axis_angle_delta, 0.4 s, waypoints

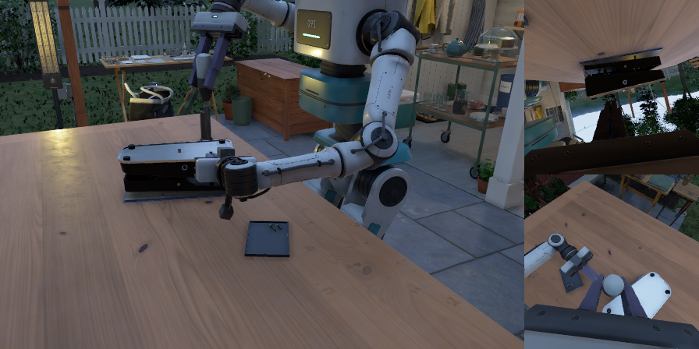R 504 139 1087, 42 28 -86, 53 -85 -1, 37. L 497 166 904, -4 -98 -18, 99 -5 9, 3. Base. Camera 754 1157 1282, -34 -86 -38, -93 37 0

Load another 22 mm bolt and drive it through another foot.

right position: 0.9 1.9 0.1; rotation: -0.60 -0.36 0.72 1.2; gripper: 0.0
left position: 0.2 -0.6 0.5; rotation: -0.62 0.64 0.44 6.7; gripper: 0.0
base: 0.0 0.0 0.0
